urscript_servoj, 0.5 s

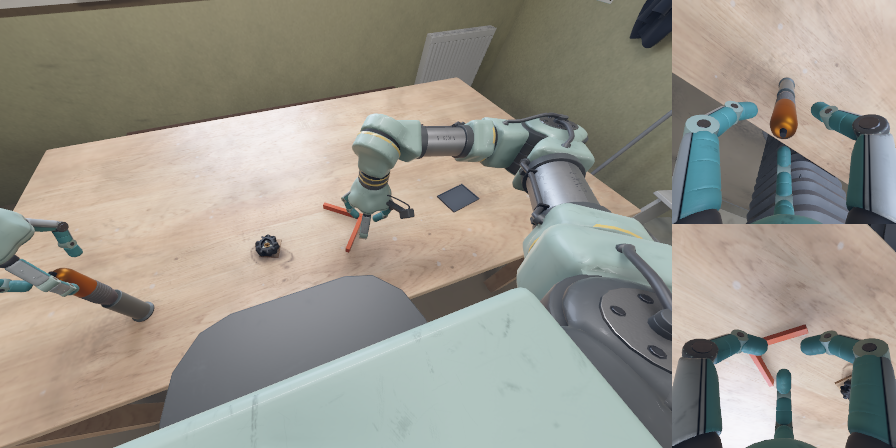R joints 76 49 -82 126 -137 113 129, 396 -206 868, 0 0 -100, 0 100 0, 40, tips 0 -28 133, 25 14 133, -24 14 133. L joints 116 68 -109 119 -118 112 -9, 397 367 984, 0 5 -100, 93 -37 -2, 69, tips 0 43 146, 37 -21 146, -37 -21 146. Torso joints 332. Base. Camera 93 -23 1356, 54 -19 -82, -33 -94 0
servoj([1.3224, 0.8479, -1.4322, 2.1988, -2.3907, 1.9803, 2.2537]) # right
rq_move(183) # right
set_thumb([0.000, -0.028, 0.133]) # right
set_index([0.025, 0.014, 0.133]) # right
set_middle([-0.024, 0.014, 0.133]) # right
servoj([2.0220, 1.1945, -1.9086, 2.0842, -2.0629, 1.9499, -0.1540]) # left
rq_move(131) # left
set_thumb([0.000, 0.043, 0.146]) # left
set_index([0.037, -0.021, 0.146]) # left
set_middle([-0.037, -0.021, 0.146]) # left
set_torso([0.332])
set_base([0.000, 0.000, 0.0000])

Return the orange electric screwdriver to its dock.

servoj([2.1905, 1.1511, -1.8861, 2.0058, -2.0294, 2.1548, -0.2990]) # left
rq_move(130) # left
set_index([0.037, -0.021, 0.147]) # left
set_base([0.000, 0.000, 0.0001])
